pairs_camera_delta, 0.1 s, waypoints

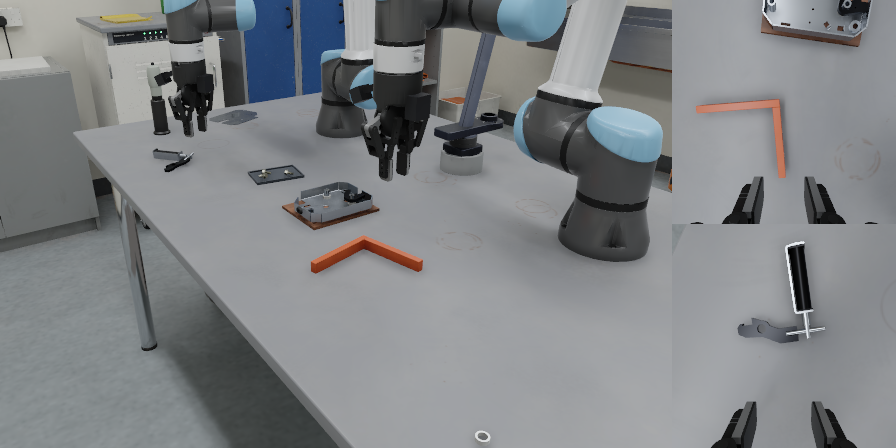R -330 -234 1379, 0 90 44, 45 -40 80, 43. L 95 -99 952, 1 90 44, 75 -29 60, 32. Camera 498, -1 -90 -44

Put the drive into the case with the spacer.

R: position x=-38 y=-11 z=+23 rotation rx=+0.0 ry=-3.1 rz=-1.5 grip=+2 | L: position x=+0 y=+0 z=+0 rotation rx=+0.3 ry=+0.2 rz=+0.1
